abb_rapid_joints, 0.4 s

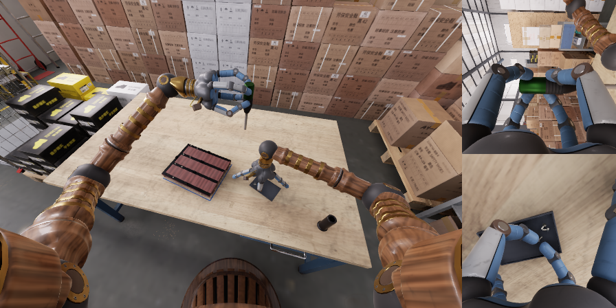R joints 50 56 -101 106 55 -90 71, 589 -161 10, 0 0 -100, 98 -20 0, 10, tips 0 -15 163, 146 0 158, 0 15 163, -145 0 159. L joints 41 58 -64 103 131 -59 -10, 636 -55 527, -18 -98 -1, -71 14 -69, 39, tips 0 31 176, 30 2 177, -1 -28 176, -28 -2 176. Torso joints 356. Base. Head 0 50. Camera 115 0 836, 64 0 -77, 0 -100 0
T_ROB_R: MoveAbsJ [50.4,56.3,-101.2,106.3,54.7,-90.0,71.1], vmax, fine, tool0;
T_ROB_R: g_MoveTo 10.0;
T_ROB_R: Set_thumb [0.0,-14.5,162.7];
T_ROB_R: Set_index [145.6,0.2,157.8];
T_ROB_R: Set_middle [-0.2,15.0,162.6];
T_ROB_R: Set_ring [-145.0,0.2,158.5];
T_ROB_L: MoveAbsJ [41.1,58.4,-64.1,102.7,130.7,-58.8,-9.8], vmax, fine, tool0;
T_ROB_L: g_MoveTo 38.6;
T_ROB_L: Set_thumb [0.0,30.7,176.4];
T_ROB_L: Set_index [30.1,1.9,176.6];
T_ROB_L: Set_middle [-1.1,-27.5,176.5];
T_ROB_L: Set_ring [-27.9,-2.0,176.5];
Set_torso [356.3];
Set_base [0.0,0.0,0.0];
Set_head [0.0,50.1];

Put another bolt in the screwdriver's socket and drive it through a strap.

T_ROB_R: MoveAbsJ [49.3,60.4,-102.7,107.7,57.8,-87.9,56.6], vmax, fine, tool0;
T_ROB_R: g_MoveTo 10.2;
T_ROB_R: Set_thumb [0.0,-14.4,162.9];
T_ROB_R: Set_index [145.7,0.2,157.7];
T_ROB_R: Set_middle [-0.2,14.5,163.2];
T_ROB_R: Set_ring [-146.4,0.2,157.8];
T_ROB_L: MoveAbsJ [41.0,58.6,-64.0,102.8,130.8,-58.8,-9.7], vmax, fine, tool0;
T_ROB_L: g_MoveTo 23.7;
T_ROB_L: Set_thumb [-3.0,9.6,165.4];
T_ROB_L: Set_index [-1.3,-18.3,156.1];
T_ROB_L: Set_middle [17.4,3.8,155.5];
T_ROB_L: Set_ring [1.6,17.5,157.3];
Set_torso [354.7];
Set_head [-0.1,50.2];
